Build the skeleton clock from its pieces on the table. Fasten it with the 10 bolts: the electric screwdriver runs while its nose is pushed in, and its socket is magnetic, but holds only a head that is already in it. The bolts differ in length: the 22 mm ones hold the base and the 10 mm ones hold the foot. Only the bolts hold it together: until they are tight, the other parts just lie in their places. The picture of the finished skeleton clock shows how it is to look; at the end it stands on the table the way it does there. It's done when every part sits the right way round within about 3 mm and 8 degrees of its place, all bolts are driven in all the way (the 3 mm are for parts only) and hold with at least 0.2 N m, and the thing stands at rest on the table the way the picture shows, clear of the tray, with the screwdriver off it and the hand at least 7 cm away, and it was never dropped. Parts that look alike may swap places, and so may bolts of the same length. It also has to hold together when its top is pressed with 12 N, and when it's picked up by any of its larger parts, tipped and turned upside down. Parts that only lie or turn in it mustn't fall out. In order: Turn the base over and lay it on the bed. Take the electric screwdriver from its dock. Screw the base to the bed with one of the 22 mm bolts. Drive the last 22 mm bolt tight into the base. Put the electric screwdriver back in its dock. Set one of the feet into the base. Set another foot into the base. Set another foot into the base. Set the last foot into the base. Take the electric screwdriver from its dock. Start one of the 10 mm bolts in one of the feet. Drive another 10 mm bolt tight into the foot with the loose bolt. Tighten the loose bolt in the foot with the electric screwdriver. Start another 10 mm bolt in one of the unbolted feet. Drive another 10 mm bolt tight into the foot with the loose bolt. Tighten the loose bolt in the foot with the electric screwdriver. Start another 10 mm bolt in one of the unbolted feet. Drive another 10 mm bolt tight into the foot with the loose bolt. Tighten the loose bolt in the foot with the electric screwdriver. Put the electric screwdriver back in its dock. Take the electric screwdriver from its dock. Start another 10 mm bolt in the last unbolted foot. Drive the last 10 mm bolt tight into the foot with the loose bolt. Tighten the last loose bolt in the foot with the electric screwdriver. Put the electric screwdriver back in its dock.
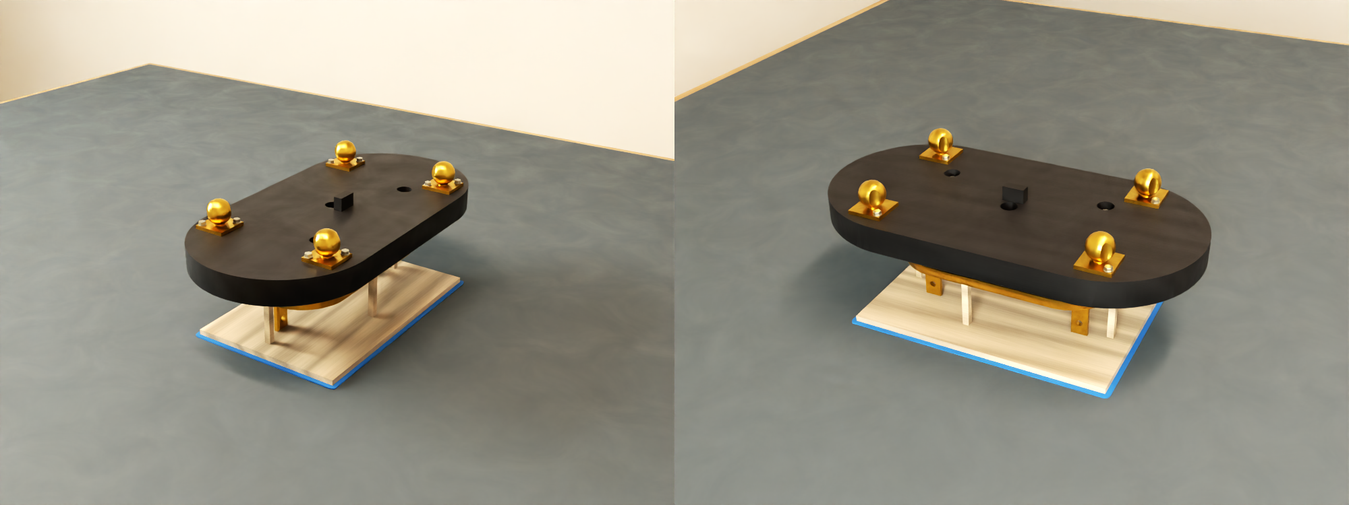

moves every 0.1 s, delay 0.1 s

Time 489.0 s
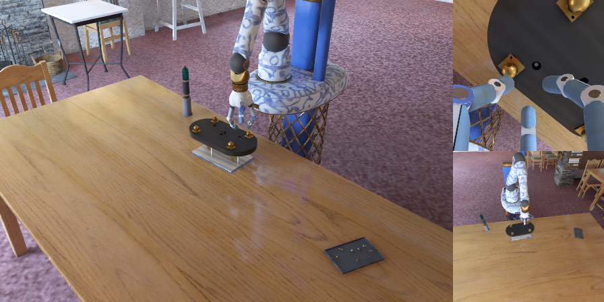C533 R513697606506600501413505548038t500473647i523513646m477513647e543565632

R461486519500509501500t500498500m498502500
R460488520501509501500t500497500i503502500m497502500
R460487521501510502500i502501500m498501500
R461487523500510502500t500496500i504502500m497502500
R463488525500510501500t500498500i502501500m498501500
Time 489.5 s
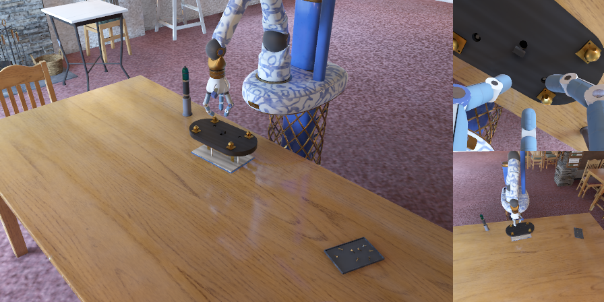C533 R492689618504600500423503563045t500469647i526515646m474515647e537562640

R465488528501510501500t500496500i504502500m496502500
R465488529501510502500t500498500i502501500m498501500
R467488530500510502500t500495500i504502500m496502500
R469487532500510501500t500498500i502501500m498501500
R471486535500511501500t500495500i504502500m496502500
